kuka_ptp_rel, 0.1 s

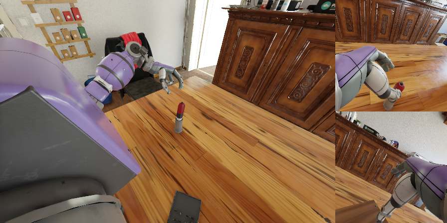R joints 28 62 12 121 49 -51 27, 540 -349 303, 52 12 -85, 85 0 52, 96, tips 15 -13 123, 24 105 124, 6 106 125, -10 41 66. L joints 38 61 17 77 101 -83 1, 475 445 248, -3 -70 -71, -100 1 3, 56, tips 15 -11 124, 24 -82 125, 7 -82 125, -10 -40 67. Torso joints 432. Base. Head 52 42. Camera 139 68 561, 46 59 -67, 79 -62 0

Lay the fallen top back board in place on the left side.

R: PTP_REL {A1 0.66, A2 0.01, A3 -0.73, A4 -0.10, A5 -0.30, A6 -0.14, A7 0.22}
L: PTP_REL {A1 0.62, A2 -0.03, A3 -0.56, A4 -0.69, A5 -0.03, A6 -0.08, A7 -0.33}
L: GRIP(56.1)
SET_base({forward -5.1, left -9.4, turn_left 0.00})
